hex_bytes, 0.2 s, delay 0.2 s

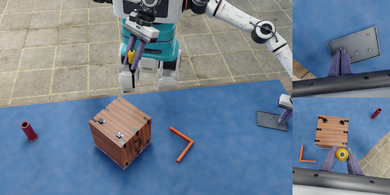R -59 701 738, -31 89 -34, -74 0 68, 30. L 686 1075 719, 0 100 0, -92 0 40, 2. Base. Camera 1091, 0 78 63, 100 -1 0

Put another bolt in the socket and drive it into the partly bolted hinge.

800800800800800800FFF8A99717067368128E3FFF800800800
